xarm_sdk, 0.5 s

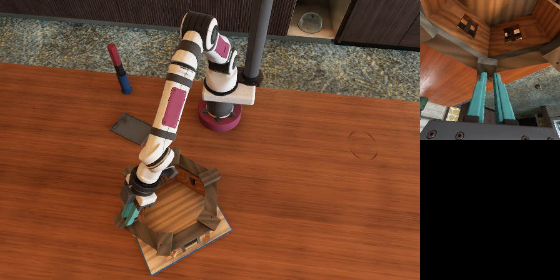R 505 -190 195, 32 -38 -87, 76 65 0, 12. Camera 707 46 936, -53 -6 -85, -12 99 0
arm.set_servo_cartesian([505.2, -190.1, 194.6, -179.8, 29.5, 130.3])
arm.set_gripper_position(127)

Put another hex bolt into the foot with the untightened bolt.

arm.set_servo_cartesian([494.4, -198.4, 216.3, -178.7, 25.9, 131.4])
